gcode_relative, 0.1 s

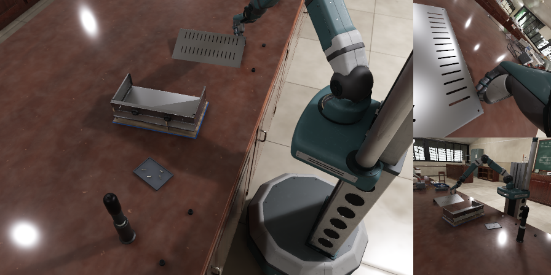R 612 -358 35, 1 0 -100, 83 -56 1, 5, tips 15 37 125, 21 57 125, 4 57 126. Base. Camera 13 847 944, 34 -53 -78, -84 -53 -1

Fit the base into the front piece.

G91 G1 X-5.1 Y8.8 Z-0.8 A0.0 B-0.5 C0.4 S6.4
